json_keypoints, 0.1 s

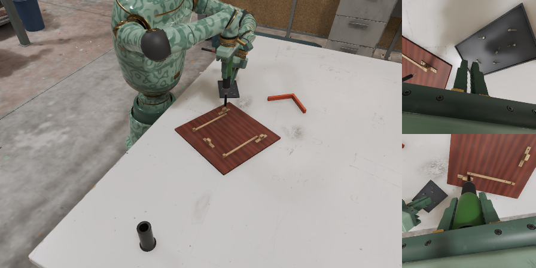R 480 -151 222, 1 3 -100, -1 -100 -3, 36. L 436 31 67, -12 -37 -92, 28 88 -39, 7. Base. Camera 815 -1074 792, -32 66 -68, 90 44 0
{"right": {"points": [479.1, -155.4, 341.6, 480.4, -123.3, 222.6, 479.9, -179.6, 220.8]}, "left": {"points": [449.7, 75.5, 178.1, 439.5, 43.2, 62.1, 431.9, 19.2, 72.7]}, "base": [0.0, 0.0, 0.000]}

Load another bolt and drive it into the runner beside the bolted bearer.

{"right": {"points": [482.2, -150.5, 337.1, 482.7, -139.8, 217.2, 482.6, -160.6, 217.1]}, "left": {"points": [433.1, 79.5, 182.4, 433.4, 64.0, 62.6, 414.9, 43.0, 68.6]}, "base": [0.0, 0.1, 0.000]}
